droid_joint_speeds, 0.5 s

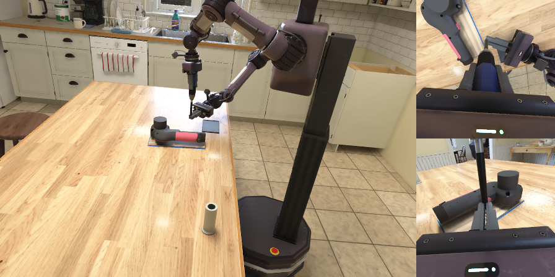R joints 53 30 -109 74 24 28 -119, 498 64 93, 25 96 -14, 97 -26 0, 2. L joints 119 13 -127 89 -64 36 -22, 499 74 263, -12 1 -99, -8 -100 0, 32. Torso joints 774. Base. Camera -25 1327 725, 28 -83 -48, -93 -36 9

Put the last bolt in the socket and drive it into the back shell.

[0.00, 0.00, 0.00, 0.00, 0.00, 0.00, 0.00, 0.84, 0.00, 0.00, 0.00, 0.00, 0.00, 0.00, 0.00, 1.00, 0.000, 0.000, 0.000, 0.000]
